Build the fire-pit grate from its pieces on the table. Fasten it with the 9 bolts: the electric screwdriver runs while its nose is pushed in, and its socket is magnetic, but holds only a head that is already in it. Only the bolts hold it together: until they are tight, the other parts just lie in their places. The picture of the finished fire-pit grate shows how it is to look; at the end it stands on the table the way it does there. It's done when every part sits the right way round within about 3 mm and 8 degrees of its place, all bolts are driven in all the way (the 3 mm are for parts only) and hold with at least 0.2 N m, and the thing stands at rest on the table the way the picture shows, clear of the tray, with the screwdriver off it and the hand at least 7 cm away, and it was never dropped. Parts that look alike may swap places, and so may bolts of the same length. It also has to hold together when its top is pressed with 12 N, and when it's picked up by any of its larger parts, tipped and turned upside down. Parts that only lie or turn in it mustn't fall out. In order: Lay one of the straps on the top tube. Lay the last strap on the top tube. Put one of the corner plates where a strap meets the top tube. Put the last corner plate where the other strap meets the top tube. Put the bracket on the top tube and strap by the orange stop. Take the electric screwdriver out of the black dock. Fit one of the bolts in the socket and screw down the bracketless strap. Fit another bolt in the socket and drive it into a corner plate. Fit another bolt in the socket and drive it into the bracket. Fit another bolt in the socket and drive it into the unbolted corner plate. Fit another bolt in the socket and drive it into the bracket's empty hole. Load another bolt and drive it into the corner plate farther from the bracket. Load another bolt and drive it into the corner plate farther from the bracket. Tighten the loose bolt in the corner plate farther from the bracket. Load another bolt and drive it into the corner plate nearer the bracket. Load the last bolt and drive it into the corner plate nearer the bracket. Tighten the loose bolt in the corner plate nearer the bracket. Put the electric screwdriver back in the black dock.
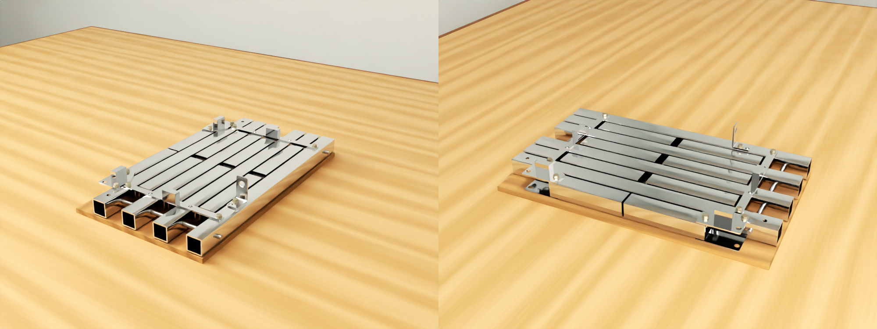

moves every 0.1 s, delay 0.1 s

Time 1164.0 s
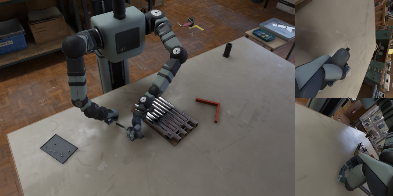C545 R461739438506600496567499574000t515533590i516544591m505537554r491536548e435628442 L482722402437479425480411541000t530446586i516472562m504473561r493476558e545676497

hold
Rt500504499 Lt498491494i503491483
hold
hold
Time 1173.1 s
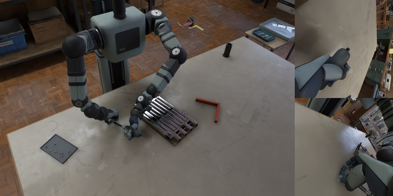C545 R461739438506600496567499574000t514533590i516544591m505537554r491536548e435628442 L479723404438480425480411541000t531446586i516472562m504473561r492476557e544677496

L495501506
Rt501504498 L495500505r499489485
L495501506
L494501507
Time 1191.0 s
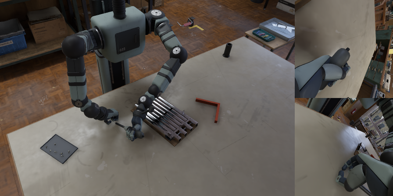C545 R461739438506600496567499574000t516531590i516548591m505537554r491536548e435628442 L483721401437480425480411541000t531446586i516472562m505473561r493476557e545676496

hold
hold
hold
Lt497491495
Lr499489485
hold
Rt500500501
Ri500501502
Rt500499501
hold
Ri499501501 Li502491482
Lr498489485
Rt499499500
hold
hold
Lt498490493
hold
hold
Lr499489485
hold
Rt500499501
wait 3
Ri499502502 Lt497491494
hold
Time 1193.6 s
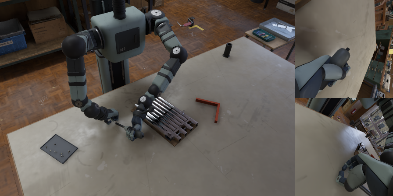C545 R461739438506600496567499574000t516531590i516547591m505537553r491536548e435628442 L483721401437480425480411541000t531446586i516472562m505473561r493476557e545676496

Rt501499501 Lr500489485
hold
hold
hold
hold
Lm499490486
hold
Lr499489485
Ri499502501
Lm500490486
Rt500499500
hold
hold
Lm501490486
Lr498489485
Rt500500501
Ri499502502
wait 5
Lr499489486
Li501491483
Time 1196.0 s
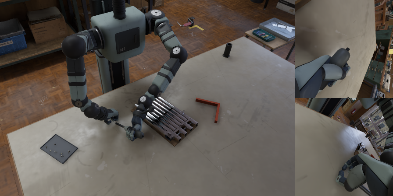C545 R461739438506600496567499574000t516531590i515548591m505537554r491536548e435628442 L483721401437480425480411541000t530446586i516472562m505473561r492476557e545676496

hold
hold
hold
Rt500499500 Lm500490486r500489485
hold
Li502491483
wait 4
Lr499489485
hold
hold
hold
Rt500500501
hold
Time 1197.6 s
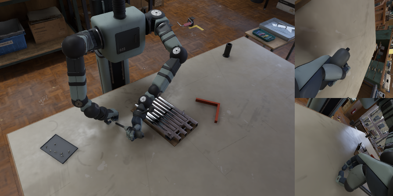C545 R461739438505600496567500574000t516531590i515548591m505537554r491536548e435628442 L483721401437480425480411541000t531446586i516472562m505473561r493476557e545676496

hold
hold
Ri499502501 Lr498489485
hold
hold
hold
hold
hold
Lt498491494r499489485
hold
hold
hold
Li502491483
hold
Ri499501501 Lr500489485
hold
hold
Rt501499500
hold
hold
hold
Rt500499501 Lr499489485
hold
hold
hold
hold
hold
Rt499500500
Lr498489485
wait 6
Ri499501502 Lr499489485
hold
hold
hold
Rt500501500
hold
Lr500489485
hold
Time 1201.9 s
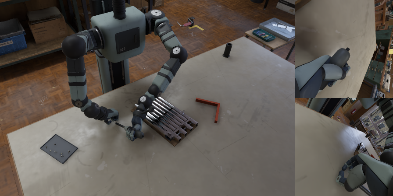C545 R461739438506600496567499574000t516532590i516547591m505537553r491536548e435628442 L483721401437480425480411541000t531446586i516472562m505473561r493476557e545676496

hold
Ri499502501
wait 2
Rt500499500i499502502
hold
R499500501 L501497501r499489485
R496491498500504502500 L506489497500500499500
R493482495500508504500 L511479493499502498500
R485480489499515506500i500501499m500499503r500499502 L513466499495506495500
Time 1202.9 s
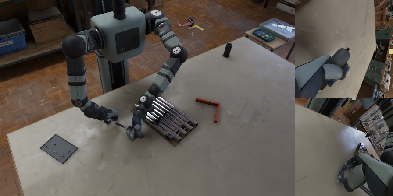C545 R460737437504600496570500572000t516531590i515549592m505537553r491536548e434625443 L484718399437480425479411541000t531446586i516472562m505473561r493476557e546673496

R477485484499522508500t499499500m500500505r500499504 L511457511492510492500
R474491481499526509500t499497500i500502499m500499506r500499505 L508452521488513488500
R475494481500528510500i500502500m500500502r500499505 L504451526484515486500r498489485
R477495482500529509500m500500502r500499504 L503451529480515485500
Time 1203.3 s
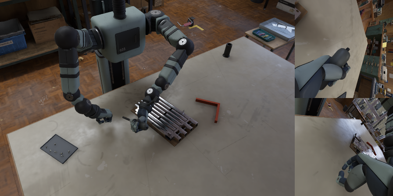C545 R450732429491599496588510546001t515529590i515550591m505536559r491534552e427620446 L488701404424480438475421556000t531446586i516472562m505473561r493476557e556659501

R478496482499529508500i500501500m500500502 L502452531478514485500
R479497484498530507500t500499501m500500502 L501454534476512485500
R480497484498530506500m500500502 L500458537474510486500
R480497485498530505500m500500502 L500470543474507486500
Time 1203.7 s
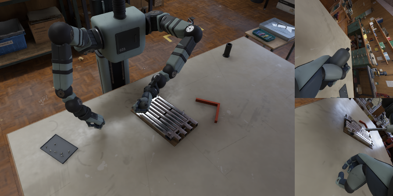C545 R441731422479598502598521505004t515527590i515552592m505536560r491534555e422617449 L488682418410481460474450582000t531446586i516472562m505473561r492476557e564648509

R480497486498530504500 L499483549474504487500
R480497486498530503500 L498498552475502488500
R480497485497529502500 L498511551478500490500r499489486
R479497485496530501500 L499518544482498492500
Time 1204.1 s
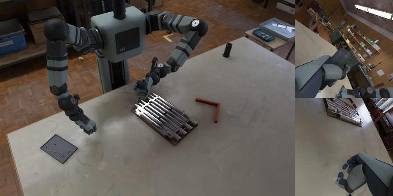C545 R432730415477597510589525463004t515527591i515552592m505536562r491534555e417616451 L487677438405487470472488595000t531446586i516472562m505473561r492476557e570651514

R478497485496530501500 L498521537486498494500
R478497485495530500500 L498522527490498496500r500489485
R478496485495530499500 L498521517494499497500
R477496484494529497500 L499518508
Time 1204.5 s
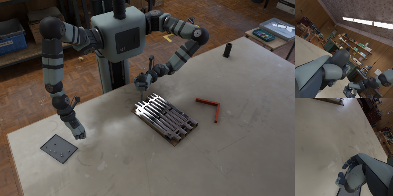C545 R423729408481597513565522427004t515527591i515552592m505536562r491534555e413615452 L487686451406489469468507595000t531446586i516472562m505473561r493476557e572664515

R476495482493529497500 L499515503
R475496482493528497500 L499509502499500500500
R475497483493526496500
R475498484492524496500 L501499502
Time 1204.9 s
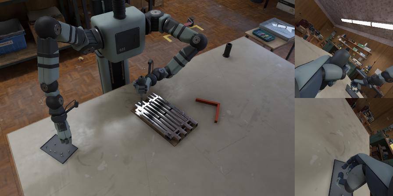C545 R413728401491599510530512406004t515527591i515552592m505536562r491534555e409616453 L487691452406489469468509594000t531446586i516472562m505473561r493476557e572668514

R475499484493521496500
R477501485494517496500e486510498
R480504487495513497500
R488507493496508499500
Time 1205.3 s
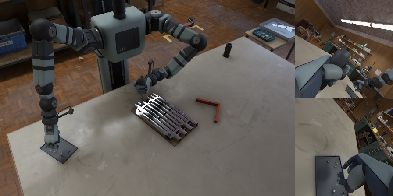C545 R402729393500600502501502400004t515527591i515552592m505536562r491534555e403619452 L487691452406489469468509594000t531446586i516472562m505473561r493476557e572668515

R496510499498503500500
R501508502
Lr499489486
Lt497491495
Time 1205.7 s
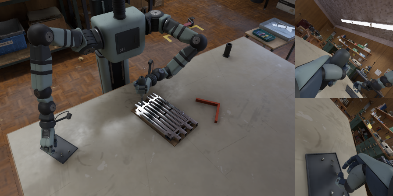C545 R401732392500600500498500400004t515527591i515552592m505536562r491534555e402622450 L487691452406488469468509594000t531446586i516472562m505473561r493476557e572668515

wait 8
Lr498489485
Lt497490493
hold
hold
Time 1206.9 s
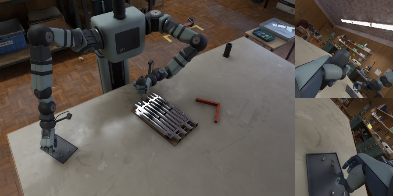C545 R401732392500600500498500400004t515527591i515552592m505536562r491534555e402622450 L487691452406488469468509594000t530446586i516472562m505473561r492476557e572668515

hold
Lt498491494m500490487
Lr499489486
hold
hold
Lr500489485
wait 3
Lm500490486
hold
Li502492482
hold
hold
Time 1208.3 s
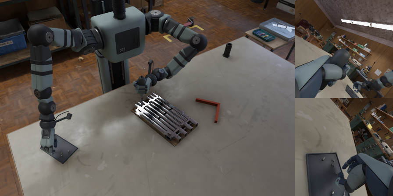C545 R401732392500600500498500400004t515527591i515552592m505536562r491534555e402622450 L487691452406488469468509594000t531446586i516472562m504473561r493476557e572668515

hold
hold
hold
hold
hold
hold
Lr499489485
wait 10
Lr498489486
hold
hold
hold
hold
Li502491483
Lr499489485
hold
hold
Lr500489486
Lt497491494
hold
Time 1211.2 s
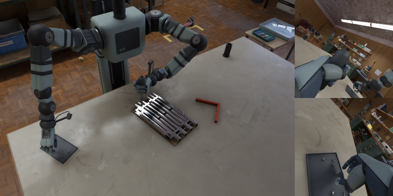C545 R401732392500600500498500400004t515527591i515552592m505536562r491534555e402622450 L487691452406488469468509594000t531446586i516472562m504473561r493476557e572668515

L500500501
L500502500m500491485
L500504500
L501504500
L501502501500500499500
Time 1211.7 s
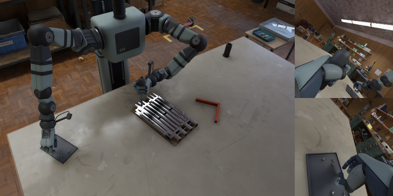C545 R401732392500600500498500400004t515527591i515552592m505536562r491534555e402622450 L487693452405488469468509594000t531446586i516472562m504473561r493476557e571670514

L500501501m501490486
L500501501
L500501500
L501500500
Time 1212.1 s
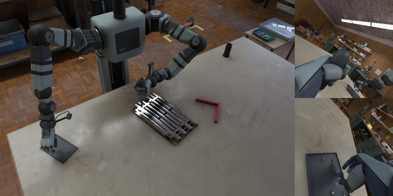C545 R401732392500600500498500400004t515527591i515552592m505536562r491534555e402622450 L487694452405489469468510594000t531446586i516472562m505473561r493476557e571670514

L501499501r499489485
L501499502m500490486
L501499503
L500499503
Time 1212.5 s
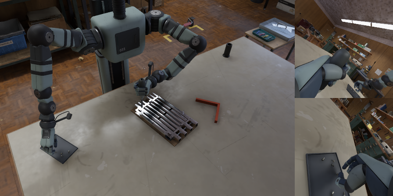C545 R401732392500600500498500400004t515527591i515552592m505536562r491534555e402622450 L487694452406489469468509594000t531446586i516472562m505473561r493476557e571670514

hold
L499499502
L499499502m500490486
L499498501
L499498500
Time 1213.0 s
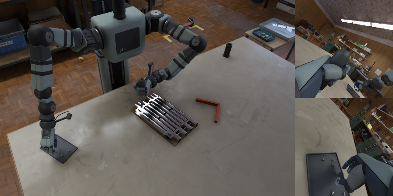C545 R401732392500600500498500400004t515527591i515552592m505536562r491534555e402622450 L487694452405489469468510594000t531446586i516472562m505473561r493476557e571670514

hold
L501499500
Li501491483r498489486
L502499501
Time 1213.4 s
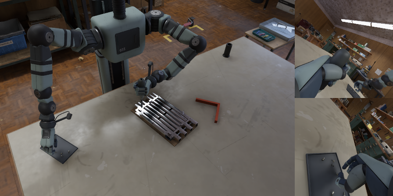C545 R401732392500600500498500400004t515527591i515552592m505536562r491534555e402622450 L487694451405489469468509594000t531446586i516472562m505473561r493476557e571670514

hold
L501499502
L501499503
L500499502
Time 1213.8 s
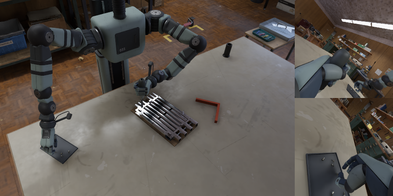C545 R401732392500600500498500400004t515527591i515552592m505536562r491534555e402622450 L487694452406489469468509594000t530446586i516472562m505473561r492476557e571670514

Lr499489485
Lm500490486
L500499502
Li502491483r500489486
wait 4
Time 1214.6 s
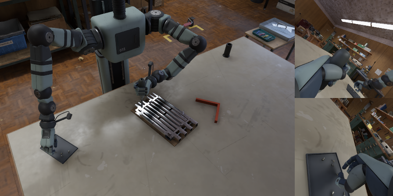C545 R401732392500600500498500400004t515527591i515552592m505536562r491534555e402622450 L487694452405489469468509594000t531445586i516472562m504473561r493476557e571670514

hold
hold
hold
hold
hold
hold
hold
hold
hold
Lr499489485
Lt498491494
hold
hold
Li502491483
Lm500490487
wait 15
Lm501490486
hold
hold
Lm500490486
hold
hold
hold
hold
hold
hold
Lr498489485
hold
hold
hold
hold
hold
Lr499489486
hold
hold
hold
Lr500489486
hold
hold
Lm500490486
hold
hold
Lr499489485
hold
hold
hold
hold
hold
hold
hold
hold
hold
hold
hold
hold
Li502492482
hold
hold
Lm500490485
hold
hold
hold
hold
hold
hold
hold
Lr498489485
hold
hold
Lm500490486
hold
hold
Lr499489486
hold
hold
Lr500489485
hold
hold
Lt497491495i502491483
hold
hold
hold
hold
hold
hold
hold
Lr499489486
hold
hold
hold
Lt498490493
hold
hold
hold
hold
hold
Lt497491494
hold
hold
hold
hold
hold
hold
hold
hold
Li501491483
hold
hold
hold
Lm501490487
Lr498489485
hold
hold
L500500502
L500502502m500490486
L500503501i502491482r499489486
L500504501
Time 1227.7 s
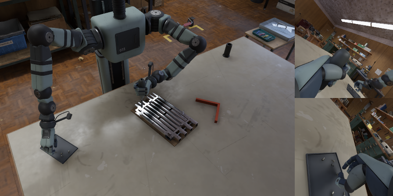C545 R401732392500600500498500400004t515527591i515552592m505536562r491534555e402622450 L487695452405489469468510594000t531445586i516472562m505473561r492476557e571671514

L501505501
hold
L501504501r500489485
hold
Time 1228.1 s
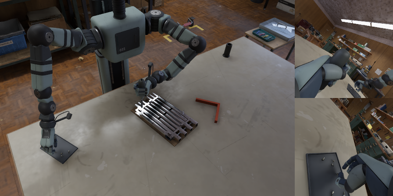C545 R401732392500600500498500400004t515527591i515552592m505536562r491534555e402622450 L487695452405489469468510594000t531445586i516472562m505473561r492476558e571671514

hold
hold
L501504502
hold
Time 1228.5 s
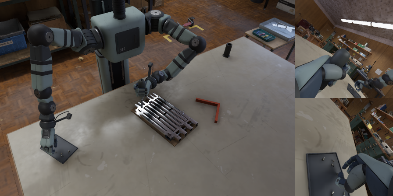C545 R401732392500600500498500400004t515527591i515552592m505536562r491534555e402622450 L487696452405489469468510594000t531445586i516472562m505473561r493476558e571671514

Lr499489485
hold
L501504501
Lm499490486
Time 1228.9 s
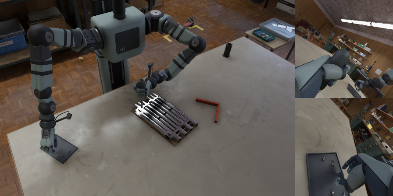C545 R401732392500600500498500400004t515527591i515552592m505536562r491534555e402622450 L487696452405489469468510594000t531445586i516472562m505473561r493476558e571671514

hold
hold
L501504501
Lm500490486
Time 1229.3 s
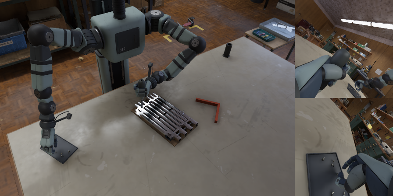C545 R401732392500600500498500400004t515527591i515552592m505536562r491534555e402622450 L487696452405489469468510594000t531445586i516472562m504473561r493476558e571672514

hold
Lr498489485
hold
L501504501
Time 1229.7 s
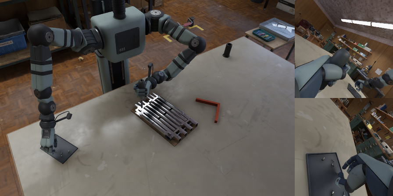C545 R401732392500600500498500400004t515527591i515552592m505536562r491534555e402622450 L487696452405489469468510594000t531445586i516472562m504473561r492476558e571672514

hold
Li502491483r499489485
hold
hold
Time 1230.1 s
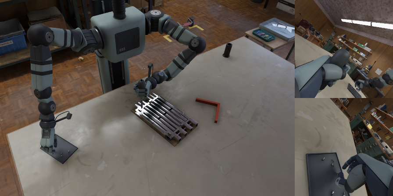C545 R401732392500600500498500400004t515527591i515552592m505536562r491534555e402622450 L487696452405489469468510594000t531445586i516472562m504473561r492476558e571672514

L501504502m501490486
hold
hold
hold
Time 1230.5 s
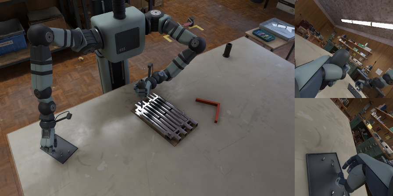C545 R401732392500600500498500400004t515527591i515552592m505536562r491534555e402622450 L487696452405489469468510594000t531445586i516472562m505473561r492476558e571672514

L501504501
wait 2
Lm500490486
hold
Lr500489485e495499495
hold
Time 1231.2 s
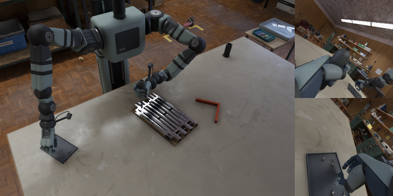C545 R401732392500600500498500400004t515527591i515552592m505536562r491534555e402622450 L487697452405489469468510594000t531445586i516472562m505473561r492476558e570671513

hold
Lm499490485
Lr499489485
L501502501i502492482
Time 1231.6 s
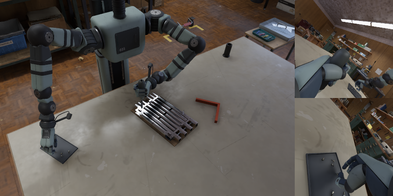C545 R401732392500600500498500400004t515527591i515552592m505536562r491534555e402622450 L487697452405490469468510594000t531445586i516472562m504473561r493476558e570671513

L501500501
L501499501
L501499501
L501499501
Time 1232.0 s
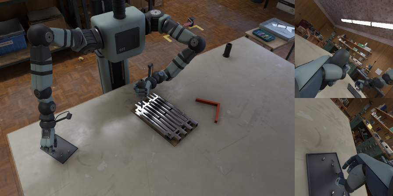C545 R401732392500600500498500400004t515527591i515552592m505536562r491534555e402622450 L487696452405490469468510594000t531445586i516472562m504473561r493476558e570670513

L501499501
L501498501
L501497502m500490486
L500495502r498489485
L500493502
